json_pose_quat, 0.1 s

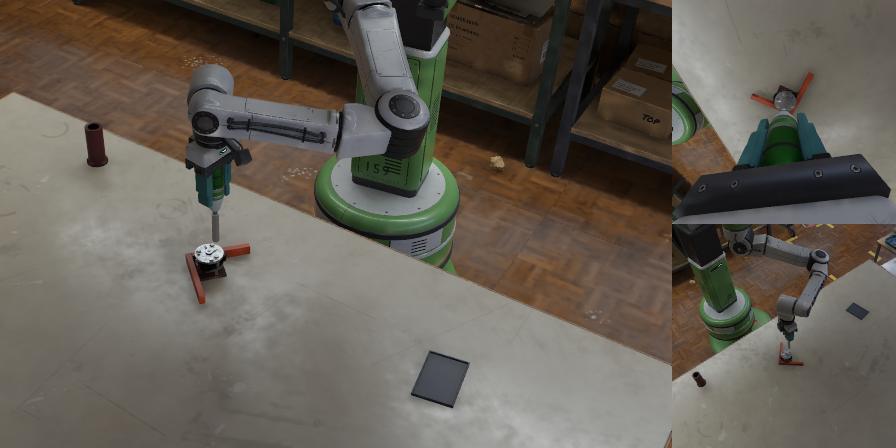R 719 -114 204, 0 -1 -100, 96 -27 0, 37. Base. Camera 2048 590 1349, -74 -25 -63, -36 93 5
{"arm": {"position": [0.719, -0.114, 0.204], "rotation": [0.002, 0.796, 0.606, -0.004], "gripper": 0.037}, "base": [0.000, 0.000, 0.000]}

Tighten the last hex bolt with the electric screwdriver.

{"arm": {"position": [0.719, -0.116, 0.204], "gripper": 0.027}}
